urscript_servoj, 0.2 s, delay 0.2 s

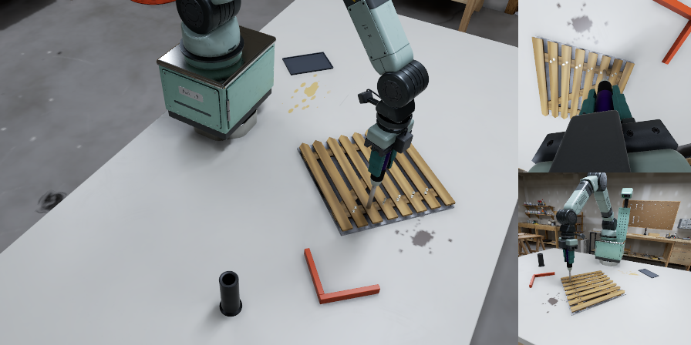R joints 6 44 -5 96 5 41 3, 506 -115 171, -1 0 -100, -30 -96 0, 29. Camera 681 -920 958, -36 59 -72, 85 52 0
servoj([0.1084, 0.7652, -0.0845, 1.6798, 0.0920, 0.7178, 0.0605])
rq_move(175)

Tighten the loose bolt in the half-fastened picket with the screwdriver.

servoj([0.1017, 0.7358, -0.0856, 1.6779, 0.0913, 0.7450, 0.0674])
rq_move(255)
